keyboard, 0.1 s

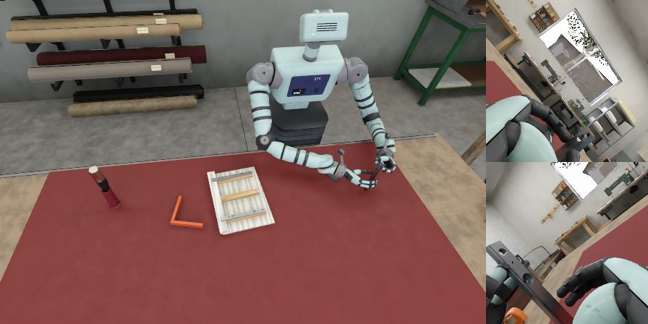R 561 875 695, 100 1 8, 8 0 -100, 34, tips 12 16 104, 20 63 105, 6 63 105. L 561 806 694, -87 -21 -44, -45 0 89, 4, tips 15 -28 90, 16 -51 91, 5 -38 53. Base. Camera 981, 1 75 66, 100 -1 0

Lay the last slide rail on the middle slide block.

R> q1 L> x4
